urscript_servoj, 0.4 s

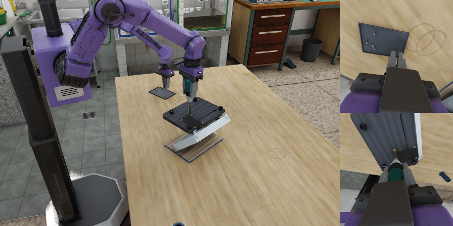R joints 156 19 -4 98 0 -70 8, 495 -355 287, -5 0 -100, 17 -98 -1, 35. L joints 107 0 22 62 -12 -58 64, 607 128 70, 0 0 -100, 39 -92 0, 7. Torso joints 764. Base. Camera 7 -1210 827, 35 76 -55, 90 -43 -1
servoj([2.7191, 0.3246, -0.0669, 1.7163, 0.0086, -1.2154, 0.1433]) # right
rq_move(159) # right
servoj([1.8591, -0.0075, 0.3800, 1.0751, -0.2157, -1.0075, 1.1213]) # left
rq_move(235) # left
set_torso([0.764])
set_base([0.000, 0.000, 0.0000])

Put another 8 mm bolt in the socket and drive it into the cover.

servoj([2.7132, 0.3219, -0.0642, 1.7137, 0.0078, -1.2136, 0.1441]) # right
rq_move(253) # right
servoj([1.8584, -0.0081, 0.3800, 1.0737, -0.2153, -1.0086, 1.1217]) # left
rq_move(232) # left
set_base([0.000, 0.000, 0.0001])
